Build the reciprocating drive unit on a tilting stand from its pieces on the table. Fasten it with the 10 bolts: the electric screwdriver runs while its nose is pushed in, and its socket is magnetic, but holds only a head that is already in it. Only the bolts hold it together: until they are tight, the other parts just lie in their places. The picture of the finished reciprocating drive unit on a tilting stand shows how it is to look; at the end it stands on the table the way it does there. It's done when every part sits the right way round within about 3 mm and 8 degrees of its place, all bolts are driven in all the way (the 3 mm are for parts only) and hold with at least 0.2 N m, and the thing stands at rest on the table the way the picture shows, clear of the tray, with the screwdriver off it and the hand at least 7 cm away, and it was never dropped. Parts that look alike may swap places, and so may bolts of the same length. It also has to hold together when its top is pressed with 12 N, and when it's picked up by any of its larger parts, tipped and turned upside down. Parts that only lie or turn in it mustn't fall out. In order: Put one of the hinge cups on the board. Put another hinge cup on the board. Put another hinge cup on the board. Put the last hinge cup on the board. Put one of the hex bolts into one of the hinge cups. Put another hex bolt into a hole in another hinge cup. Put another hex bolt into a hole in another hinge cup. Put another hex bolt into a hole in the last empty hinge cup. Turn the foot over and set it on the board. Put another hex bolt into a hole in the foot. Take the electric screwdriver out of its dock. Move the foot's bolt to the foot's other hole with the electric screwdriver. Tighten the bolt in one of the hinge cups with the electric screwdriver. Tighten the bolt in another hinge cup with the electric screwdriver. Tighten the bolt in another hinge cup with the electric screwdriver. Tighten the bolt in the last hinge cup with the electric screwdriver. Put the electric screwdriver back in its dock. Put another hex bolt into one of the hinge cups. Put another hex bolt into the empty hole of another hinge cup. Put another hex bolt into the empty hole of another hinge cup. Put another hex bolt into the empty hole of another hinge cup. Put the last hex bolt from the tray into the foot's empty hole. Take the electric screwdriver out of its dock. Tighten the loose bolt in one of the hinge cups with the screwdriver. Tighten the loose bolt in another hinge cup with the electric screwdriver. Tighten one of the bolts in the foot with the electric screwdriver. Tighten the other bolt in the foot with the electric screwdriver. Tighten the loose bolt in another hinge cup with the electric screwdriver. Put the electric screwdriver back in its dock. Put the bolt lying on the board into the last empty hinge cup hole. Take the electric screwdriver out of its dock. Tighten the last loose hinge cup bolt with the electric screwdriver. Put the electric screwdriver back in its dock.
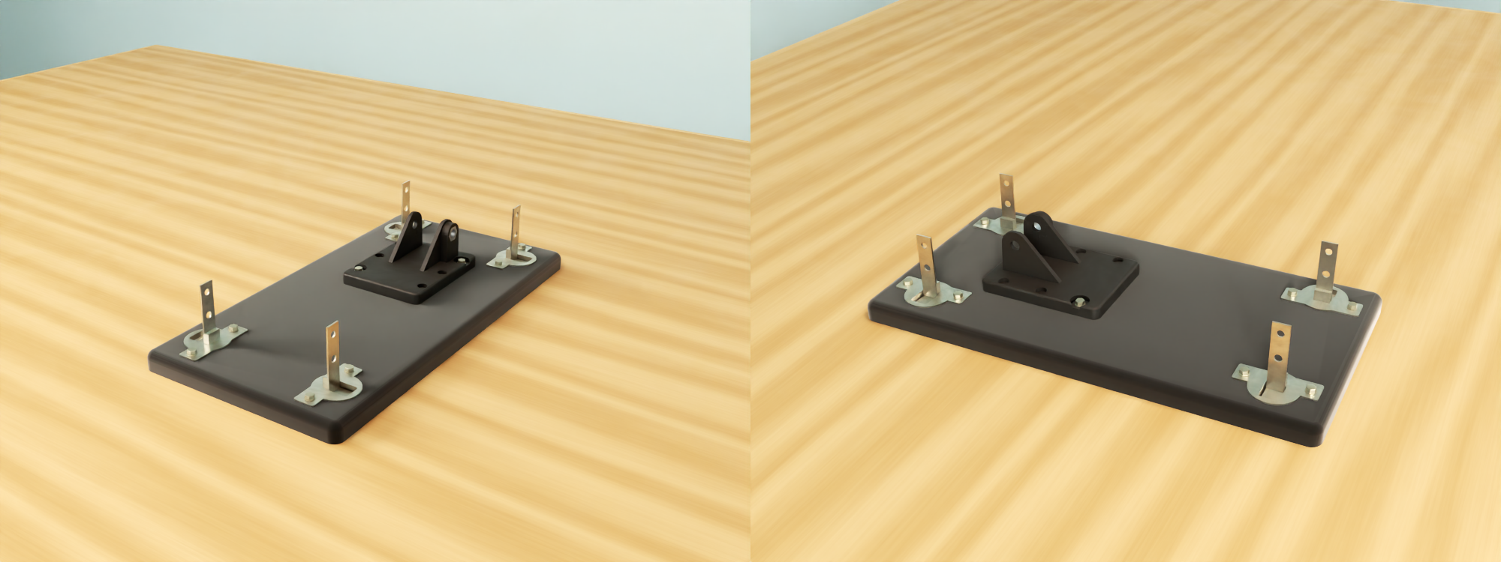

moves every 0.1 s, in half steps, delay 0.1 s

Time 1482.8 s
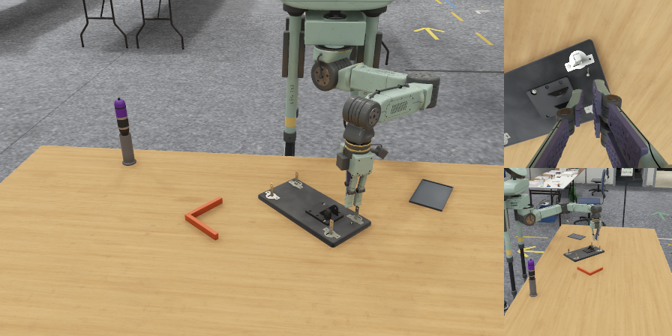C531 R567674503500600501531501405012e626625571

hold
R500500502
hold
hold
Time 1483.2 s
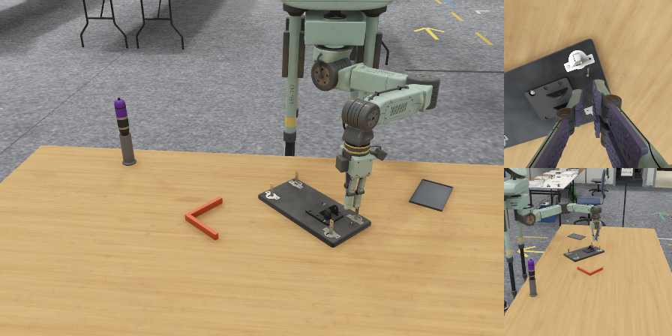C531 R566675504500600500531500405012e626625571

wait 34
R500506498
R502514499e502500500
R504526501
R507536504
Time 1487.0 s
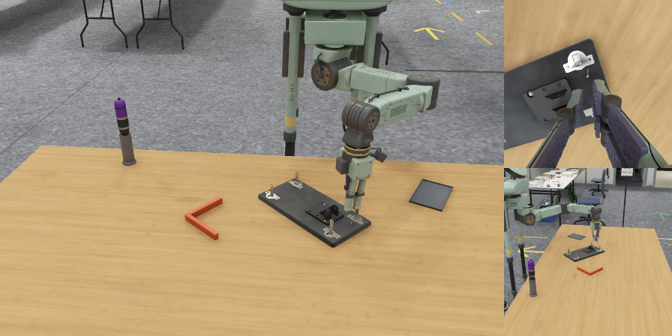C531 R567677503500600500531500405012e626626571

R506542501
R504540499
R502528500
R500516500
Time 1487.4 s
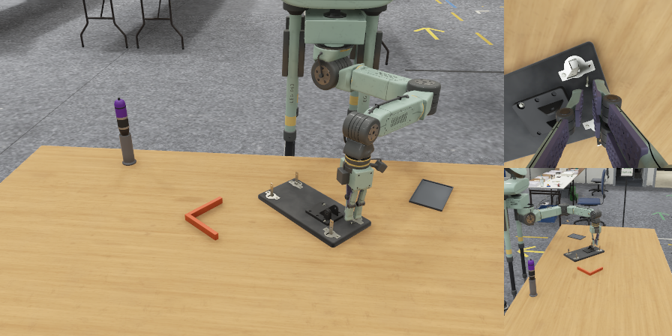C531 R568685504500600501531501405012e627630571

hold
hold
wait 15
R500502500
R498508500
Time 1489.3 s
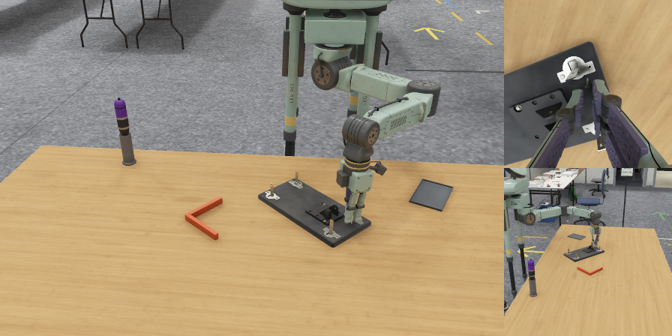C531 R568686504500600500531500405012e627631571

R498514500500502500500
R498520500
R500520500500502500500e500502500
R498516500
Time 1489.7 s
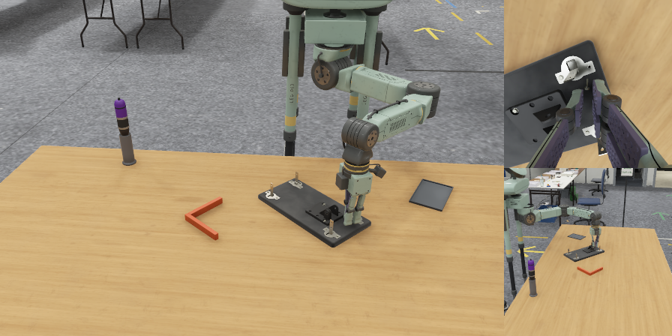C531 R567690503500600500530500405012e627632571

R498510500
hold
R500504500
R500502500498500500488
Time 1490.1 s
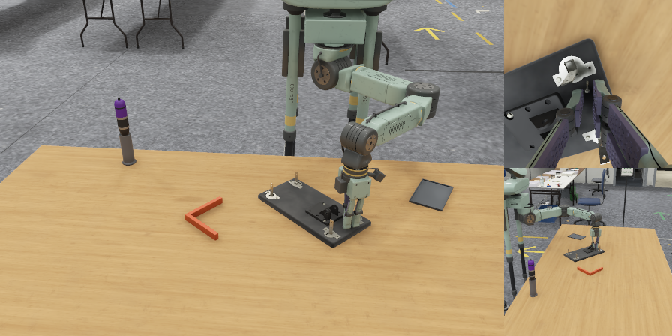C531 R567691503500600500529500404012e627632571

hold
hold
hold
hold
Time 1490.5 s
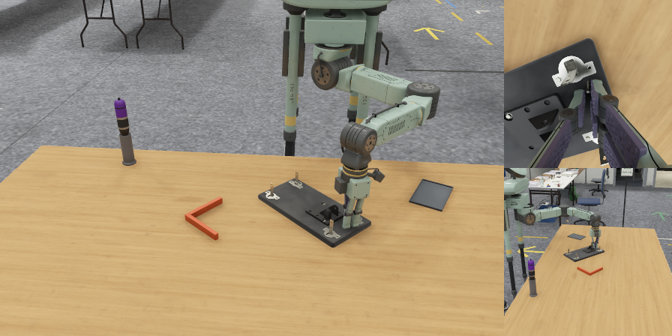C531 R567691503500600499529499404006e627632571

hold
hold
hold
hold
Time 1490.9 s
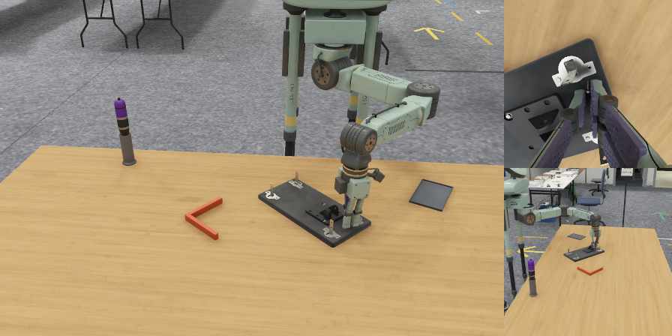C531 R567691503500600499529500404006e627632571

hold
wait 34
R500498500
R500494500
R500482500
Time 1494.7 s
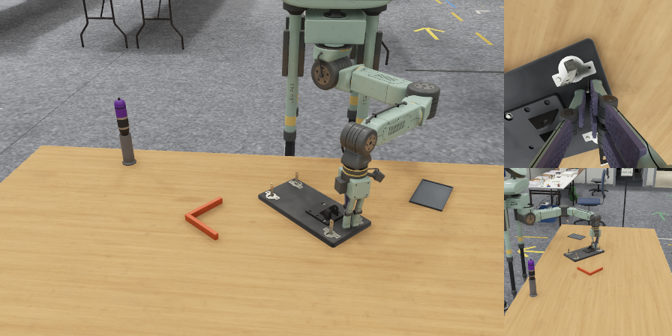C531 R567690503500600500530500404005e627632571

R498466500500502500500
R494448501500510500500
R482432506502524499500
R466422514502540499500e484458490
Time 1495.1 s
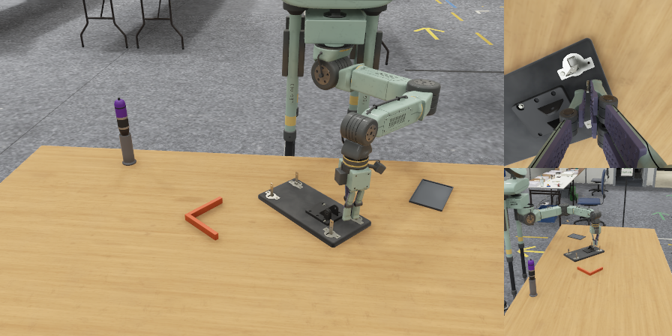C531 R565679504500600500519500402005e626628571

R450414521500556500500
R437418522500564500500
R428436524500568500500e462470480
R422456526502568500500
